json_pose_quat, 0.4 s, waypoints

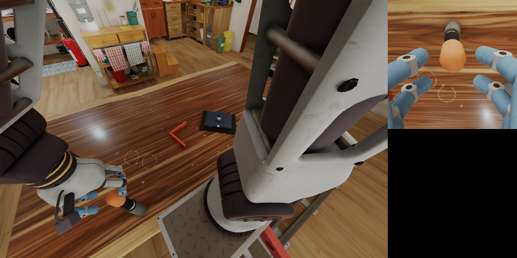R 474 283 1007, -2 -3 -100, 5 100 -3, 50, tips 18 -33 147, 18 33 147, -18 33 147, -18 -33 147. Base. Head -34 50. Camera 279 147 1367, 53 -36 -77, -56 -83 0
{"arm": {"position": [0.474, 0.283, 1.007], "rotation": [0.009, -0.024, -1.000, 0.015], "gripper": 0.050, "thumb": [0.018, -0.033, 0.147], "index": [0.018, 0.033, 0.147], "middle": [-0.018, 0.033, 0.147], "ring": [-0.018, -0.033, 0.147]}, "base": [0.000, 0.000, 0.000], "head": [-0.595, 0.873]}

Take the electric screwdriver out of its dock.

{"arm": {"position": [0.470, 0.280, 0.906], "rotation": [0.013, -0.023, -0.999, 0.020], "index": [0.018, 0.034, 0.147], "ring": [-0.018, -0.034, 0.147]}, "head": [-0.594, 0.873]}
